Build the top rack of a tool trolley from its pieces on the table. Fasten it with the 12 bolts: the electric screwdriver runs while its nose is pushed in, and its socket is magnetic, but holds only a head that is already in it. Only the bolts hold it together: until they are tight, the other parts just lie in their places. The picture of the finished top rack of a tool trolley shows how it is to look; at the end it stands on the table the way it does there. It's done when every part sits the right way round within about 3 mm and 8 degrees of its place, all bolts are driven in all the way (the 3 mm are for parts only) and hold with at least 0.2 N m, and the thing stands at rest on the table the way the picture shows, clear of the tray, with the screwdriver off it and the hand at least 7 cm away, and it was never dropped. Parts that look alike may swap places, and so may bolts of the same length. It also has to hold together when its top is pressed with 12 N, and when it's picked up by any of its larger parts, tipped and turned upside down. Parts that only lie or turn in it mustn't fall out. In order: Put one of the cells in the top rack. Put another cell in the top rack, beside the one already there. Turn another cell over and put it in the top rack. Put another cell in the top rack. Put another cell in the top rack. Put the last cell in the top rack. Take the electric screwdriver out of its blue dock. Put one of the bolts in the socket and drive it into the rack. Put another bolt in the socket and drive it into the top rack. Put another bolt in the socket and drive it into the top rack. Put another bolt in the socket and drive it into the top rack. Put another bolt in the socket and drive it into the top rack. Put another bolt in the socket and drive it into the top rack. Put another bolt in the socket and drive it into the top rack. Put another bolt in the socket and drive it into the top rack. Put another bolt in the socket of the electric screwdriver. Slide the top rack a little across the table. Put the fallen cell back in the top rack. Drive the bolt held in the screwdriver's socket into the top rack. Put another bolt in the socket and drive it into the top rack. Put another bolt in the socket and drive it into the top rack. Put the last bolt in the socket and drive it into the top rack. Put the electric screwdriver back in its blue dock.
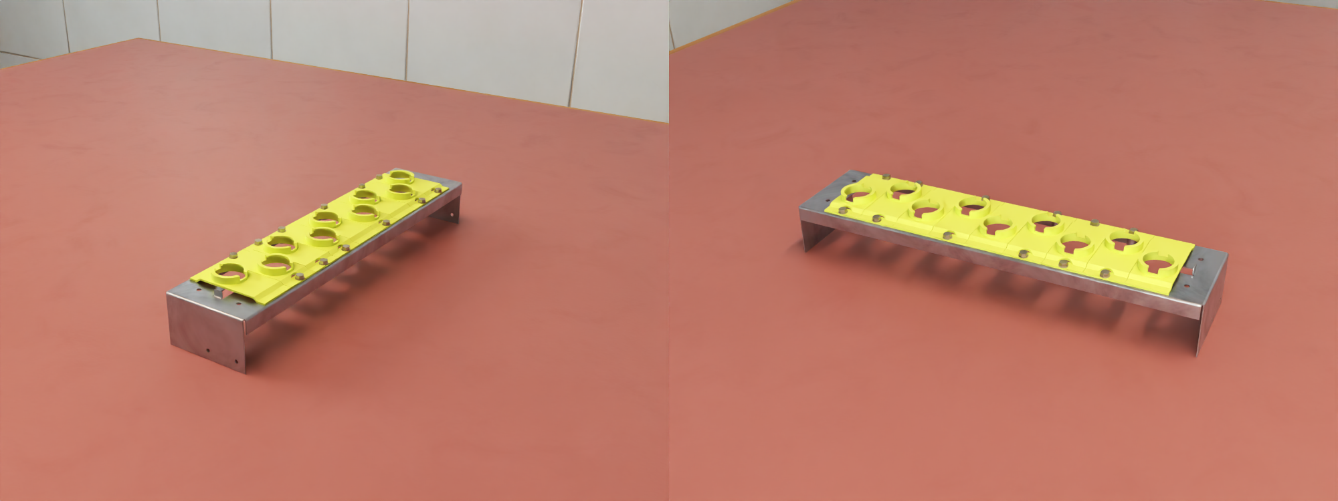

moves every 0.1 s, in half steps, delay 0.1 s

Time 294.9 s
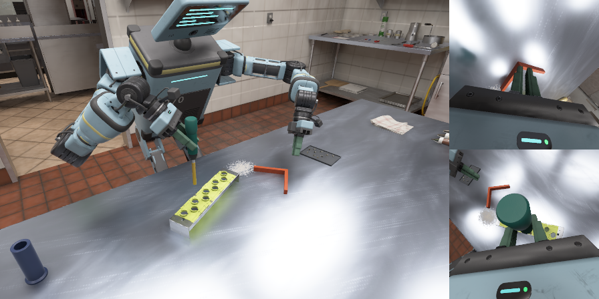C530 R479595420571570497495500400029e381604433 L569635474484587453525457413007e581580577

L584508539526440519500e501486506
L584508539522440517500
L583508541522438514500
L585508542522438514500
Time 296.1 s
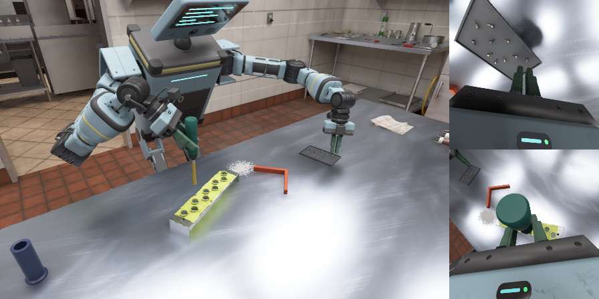C530 R479595420571571497495500400029e381604433 L614646496497598480599500486007e581579575

hold
L500502500
hold
hold
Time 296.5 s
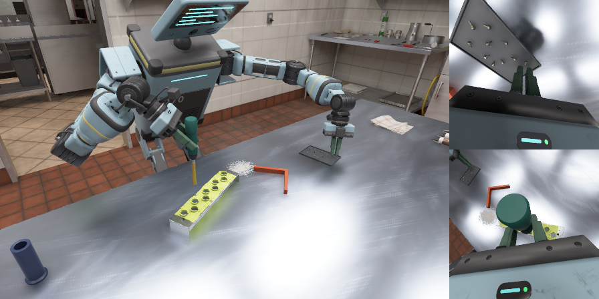C530 R479595420571570497495500400029e381604433 L614647496497598480599500486007e580580574

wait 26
L498502499
L499506497
L499510497500502500500
L498514499
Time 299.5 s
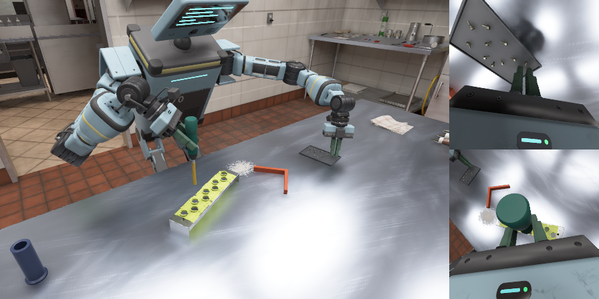C530 R479595420571570497495500400029e381604433 L614648496497598480599500486007e580580574

L498512499
L500508500
hold
L499502502
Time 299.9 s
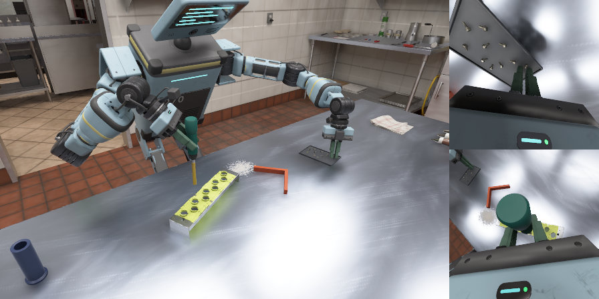C530 R479595420571570497495500400029e381604433 L614651495497598480599500485007e580582573

hold
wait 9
L502502501
L502502501500500500503
L500502500500500500503
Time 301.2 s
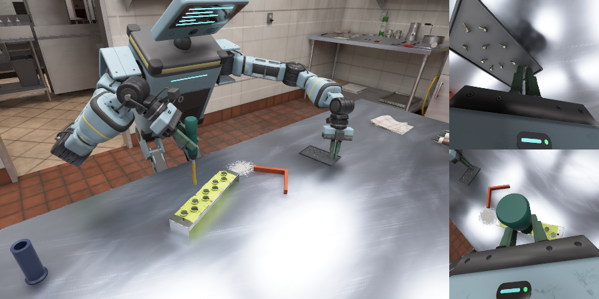C530 R479595420571570497495500400029e381604433 L614651496497598480599500485007e580582574

L500502500500500500492
hold
hold
hold
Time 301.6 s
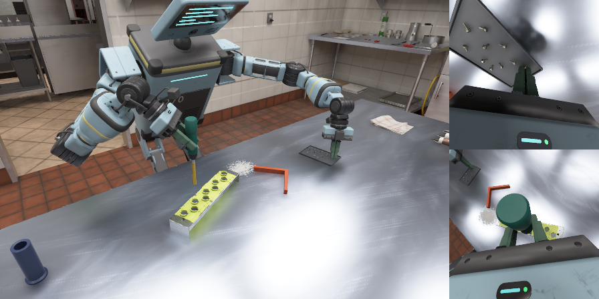C530 R479595420571570497495500400029e381604433 L614651496497598480599500485002e580582574

hold
hold
hold
hold
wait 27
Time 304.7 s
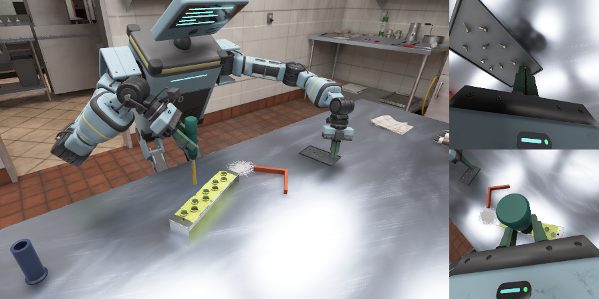C530 R479595420571570497495500400029e381604433 L614651496497598480599500485002e580582574

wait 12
R501498498500506500500 L500496500
R505498496501512503500 L500488500
R512498493501522503500 L497474498500502500500
R514500490499534504500 L492464494498506499500
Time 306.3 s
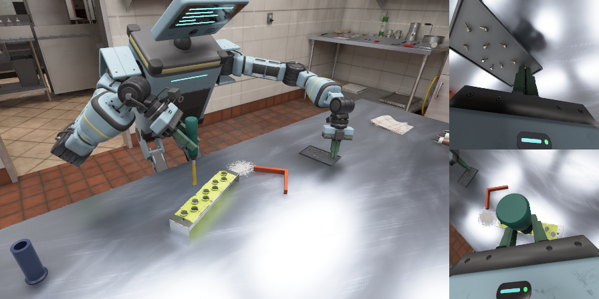C530 R479595420570571494491500400029e382604433 L614650496497598480599500485002e580581574

R519500486499548504500 L477460487494518498500e503478509
R524498482500560500500 L458464479491532496500
R524496482499558497500 L442472468487546494500
R517498485498548496500 L426484460484558492500
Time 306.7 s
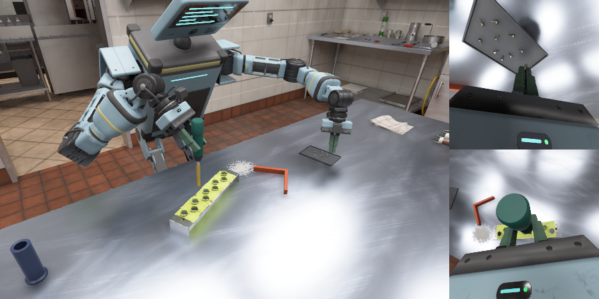C530 R484595417562573470457500410029e389603431 L609642493496597476596497471002e581578576

R511496491498534496500 L420490458481560489500
R508498496498520496500 L421492459479558488500
R504498498498510499500 L421490459478558486500e500502500
R500498500 L418490457477560484500
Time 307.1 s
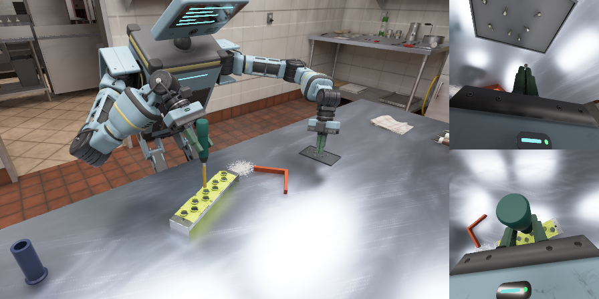C530 R487594414554570454434501425029e397603431 L592639484491594466574483435002e581579578

L418490457476560482500
L418492457477560480500
L419490456476556479500e499506483
L421492459476554479500
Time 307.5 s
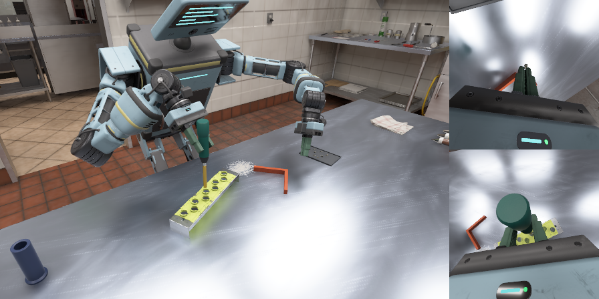C530 R487594414553571453433500426029e398603431 L574637475486588456534462414002e581581576

L421490459474552478500
L419488456472554474500
L417492454471554471500e492506468
L417492454470552470500
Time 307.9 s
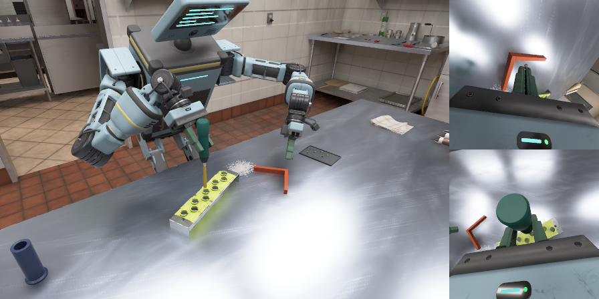C530 R487594414553571453433500426029e398603431 L556635465480582446489443418002e580583571

L420490458470550470500
L423492461472546469500
L424490459471544468500
L418490457468546464500e487504455
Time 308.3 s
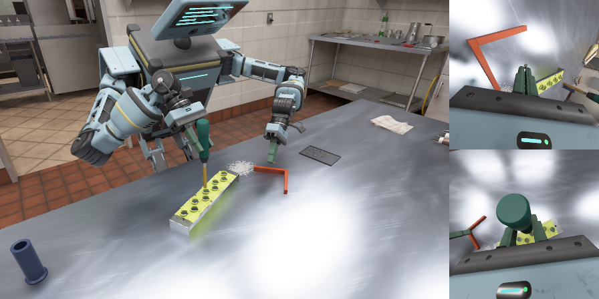C530 R487594414553571453433500426029e398603431 L539633456476573437448435445002e578585563

L415488458467546463500
L418488457465544462500
L418488457465542459500
L418488457465540459500
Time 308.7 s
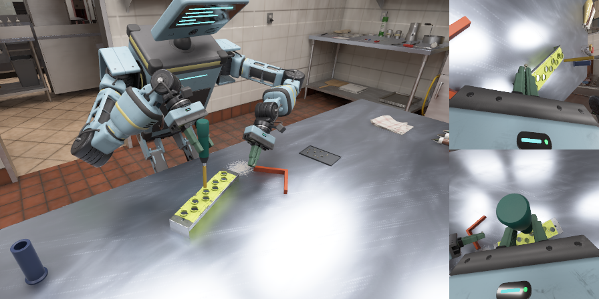C530 R487594414553571453433500426029e398603431 L520630446471564428418445485002e574586552

L420488458466536461500
L424488459466534461500
L428494459468530462500
L432500457472526467500
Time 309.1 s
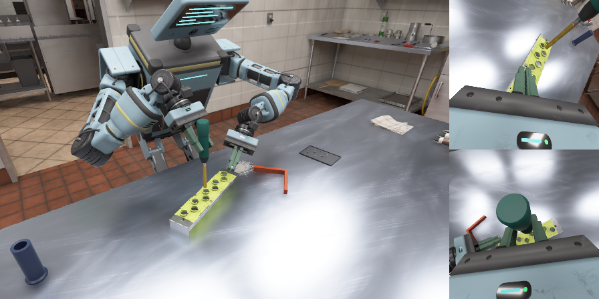C530 R487594414553571453433500426029e398603431 L503628437468553422406475522002e567588540

L445512456478520476500
L458526455487512484500
L470532458494504491500
L479528459
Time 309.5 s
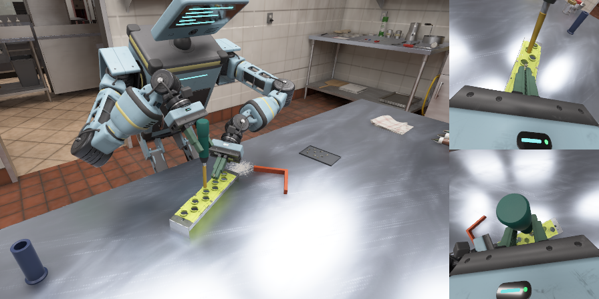C530 R487594414553571453433500426029e398603431 L490630427465547419408498539002e558592530

L486522464
L487514469
L489512476
L494510484
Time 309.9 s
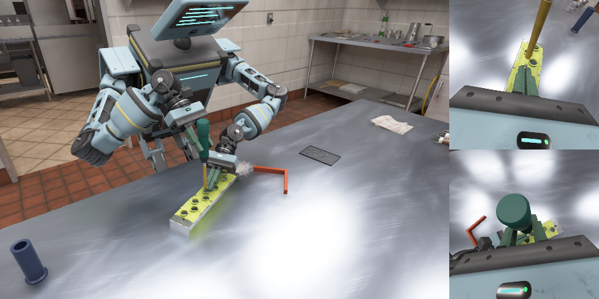C530 R487594414553571453433500426029e398603431 L486635419466546418408500539002e551594524

L497510491
L498508496
L498508499
L500508500
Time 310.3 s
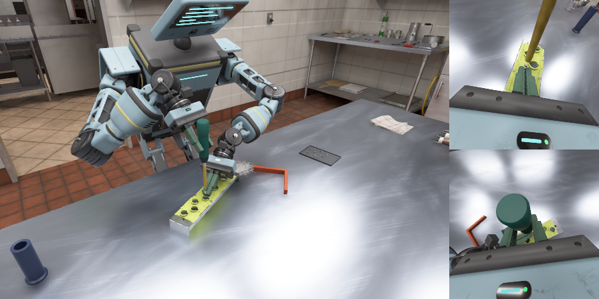C530 R487594414553571453433500426029e398603431 L485637416466546418408500539002e548595522

hold
hold
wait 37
R500500500
R500504500
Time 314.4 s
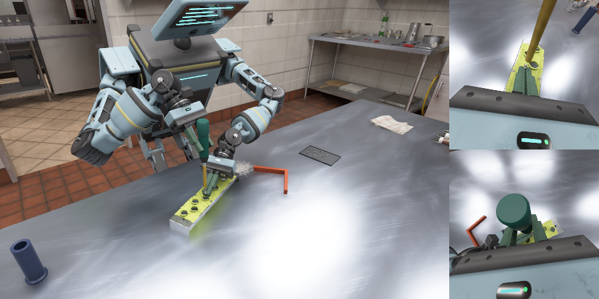C530 R487594414553571453433500426029e398603431 L485637416466546418408500539002e548595522

R499510497
R499512497
R499512497
R498510499
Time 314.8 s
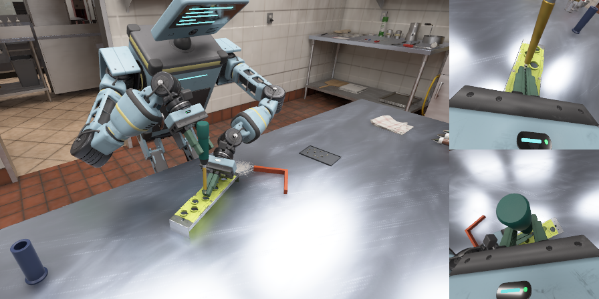C530 R487596414553571453433500426029e397604431 L485637416466546418408500539002e548595522

R498506499
R500502500
hold
hold
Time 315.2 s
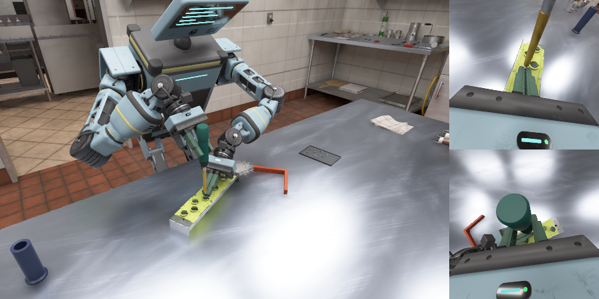C530 R487598414553570453433500426029e396605432 L485637416466546418408500539002e548595522

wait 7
R500500500
R500502500
hold
R501502498
hold
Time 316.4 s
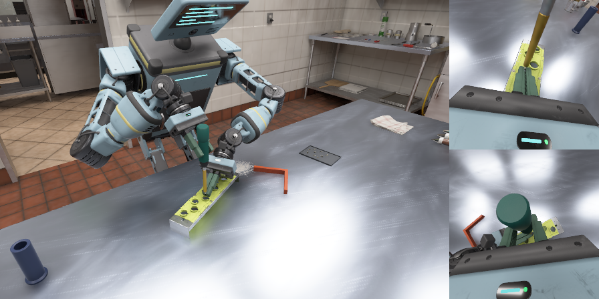C530 R487598414553570453433500426029e396605432 L485637416466546418408500539002e548595522

R501502498
hold
R502502501
R499502502
hold
R498500499
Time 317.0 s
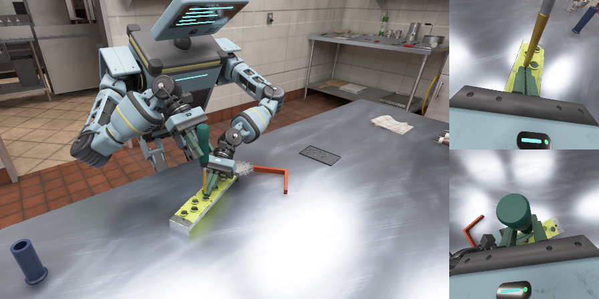C530 R487598414553570452433500426029e396605432 L485637416466546418408500539002e548595522

R499500497
hold
R501500498500496500500
R502500501500482500500
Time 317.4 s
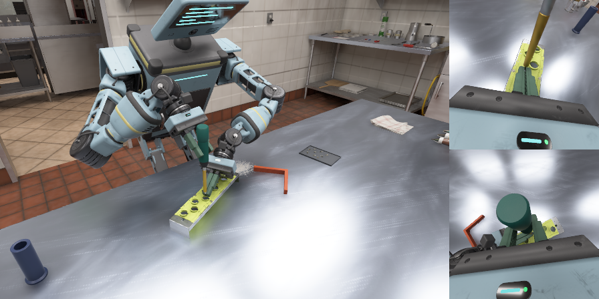C530 R487598414553570453433501426029e396605432 L485637416466546418408500539002e548595522

R502500501500470500500
R503500502500464500500
R502502504500464500500
R502502504500464500500
